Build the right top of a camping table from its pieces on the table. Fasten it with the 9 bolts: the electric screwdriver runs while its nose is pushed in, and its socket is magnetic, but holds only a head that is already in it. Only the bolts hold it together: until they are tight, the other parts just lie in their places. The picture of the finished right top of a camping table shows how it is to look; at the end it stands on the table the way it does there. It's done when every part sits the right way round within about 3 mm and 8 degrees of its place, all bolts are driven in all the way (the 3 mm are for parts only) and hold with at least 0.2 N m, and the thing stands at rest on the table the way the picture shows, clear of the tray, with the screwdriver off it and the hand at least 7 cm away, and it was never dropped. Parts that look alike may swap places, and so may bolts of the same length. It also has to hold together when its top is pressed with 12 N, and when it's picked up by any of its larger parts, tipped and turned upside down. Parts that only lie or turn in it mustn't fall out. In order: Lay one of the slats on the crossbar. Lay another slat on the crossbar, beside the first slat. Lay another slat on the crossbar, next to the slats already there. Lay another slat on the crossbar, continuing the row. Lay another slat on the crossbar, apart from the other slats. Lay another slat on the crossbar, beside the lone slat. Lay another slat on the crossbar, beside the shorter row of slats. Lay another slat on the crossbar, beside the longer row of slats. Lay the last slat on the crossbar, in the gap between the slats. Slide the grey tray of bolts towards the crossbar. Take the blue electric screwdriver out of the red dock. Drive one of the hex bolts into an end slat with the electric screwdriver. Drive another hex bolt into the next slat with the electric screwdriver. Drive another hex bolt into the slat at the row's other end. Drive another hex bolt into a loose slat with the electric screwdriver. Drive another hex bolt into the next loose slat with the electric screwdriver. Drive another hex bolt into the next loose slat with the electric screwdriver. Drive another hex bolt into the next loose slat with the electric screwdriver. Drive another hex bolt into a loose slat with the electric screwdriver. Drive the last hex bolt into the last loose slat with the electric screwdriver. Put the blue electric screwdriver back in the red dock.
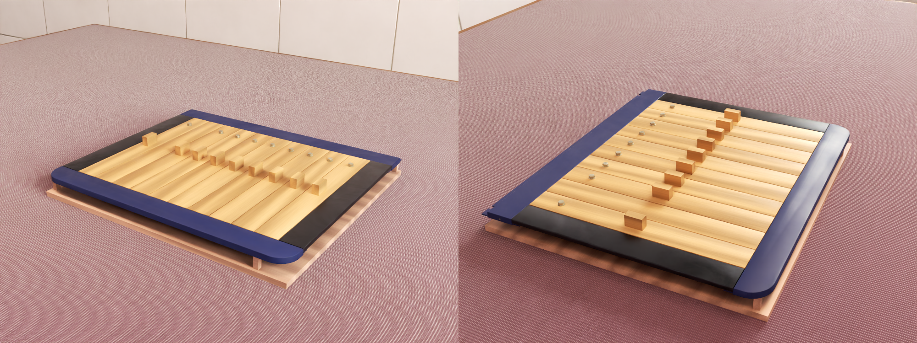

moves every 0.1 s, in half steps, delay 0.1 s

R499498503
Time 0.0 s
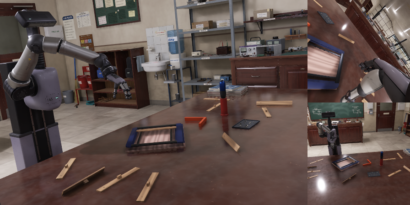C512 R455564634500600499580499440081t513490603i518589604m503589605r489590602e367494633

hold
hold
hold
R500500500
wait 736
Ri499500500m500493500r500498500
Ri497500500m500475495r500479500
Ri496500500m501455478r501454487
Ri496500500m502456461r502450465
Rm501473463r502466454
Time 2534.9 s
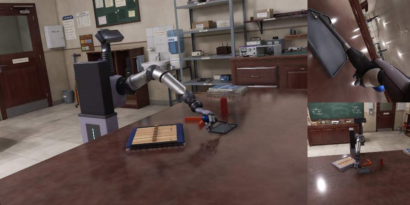C512 R558620645498593463578478442000t512550597i518540599m504530599r491538595e495553724

hold
hold
hold
hold
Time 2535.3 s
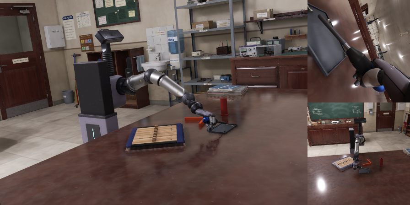C512 R558620642500593462580478444000t512550597i518540599m504530599r491538595e492557721

hold
hold
R499494505
hold
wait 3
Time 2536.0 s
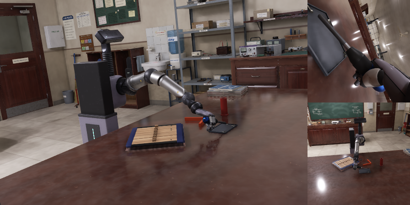C512 R558620642500593462580478444000t512550597i518540599m504530599r491538595e492556721

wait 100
R498496508503500501500
R496496516504504502500
R494496526503506505500
R493498532504508507500
R496502533504508507500
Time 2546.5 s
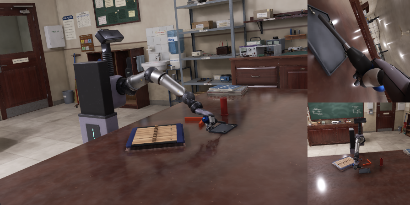C512 R557620644497593464579480442000t512550597i518540599m504530599r491538595e493555722

R496508525503506505500
R500510516
R501510509
R501506506
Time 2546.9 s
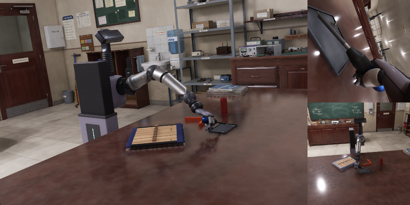C512 R557622648493593465578483440000t512550597i518540599m504530599r491538595e496552725

hold
R499498505
hold
hold
hold
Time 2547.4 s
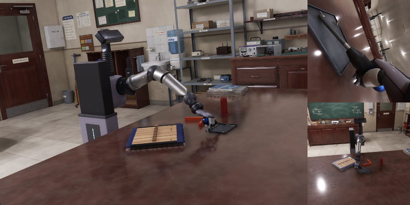C512 R557623648493594465578483440000t512550597i518540599m504530599r491538595e497553725

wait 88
R500496504
R501498506
R503498505
R502496503
hold
R501494502
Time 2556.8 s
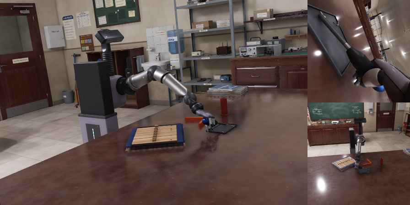C512 R558624648493594465578483440000t512550597i518540599m504530599r491538595e497553726

R503494501
hold
hold
hold
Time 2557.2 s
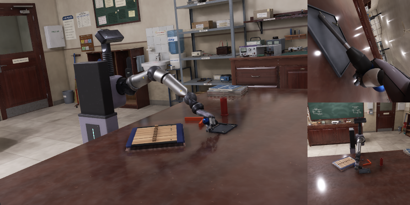C512 R558623648493594465578483440000t512550597i518540599m504530599r491538595e497554725

R498494504
R496492505
R498488501500498500500
R501486495500494500500
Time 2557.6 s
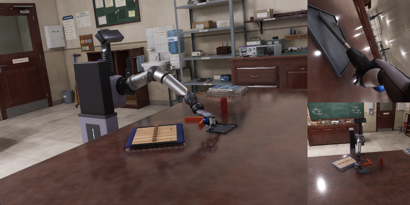C512 R558623648493594465578483440000t512550597i518540599m504530599r491538595e497554725

R505482488500490500500
R506480483502488499500
R506480478
R505482472502494499500
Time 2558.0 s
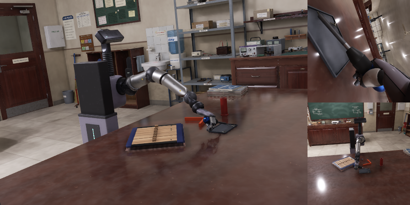C512 R559621646495593465581483443000t512550597i518540599m504530599r491538595e494555722

R502488476
hold
hold
hold
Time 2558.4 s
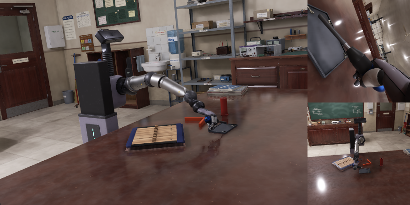C512 R559620641496594466582484445000t512550597i518540599m504530599r491538595e492561719

hold
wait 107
R502500508
R505508513499500498500
R506514515
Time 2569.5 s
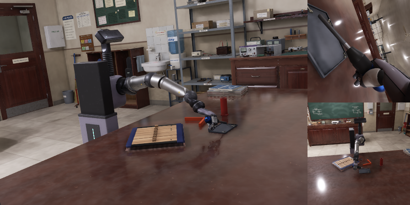C512 R559620641496594465582483445000t512550597i518540599m504530599r491538595e492562719

R506514515
R504512511
R503508510
hold
